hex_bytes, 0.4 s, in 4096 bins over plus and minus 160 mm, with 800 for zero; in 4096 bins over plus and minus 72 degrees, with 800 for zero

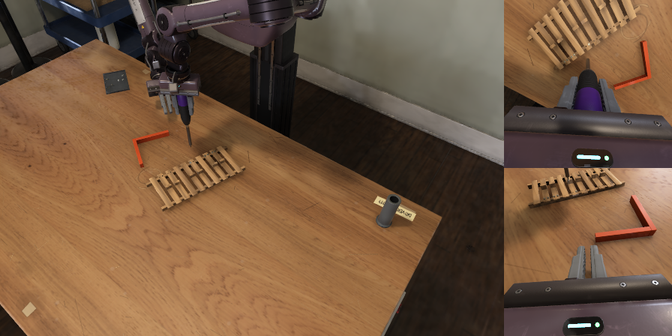R -307 906 1092, 26 51 -82, -95 -3 -32, 8. L -201 743 896, 0 100 0, -100 0 8, 31. Base. Camera 964, 1 75 66, 100 -1 0

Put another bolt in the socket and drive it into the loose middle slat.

5E79D54A481366B7D1EB48FE78F8BC7F9808839FFF800800800
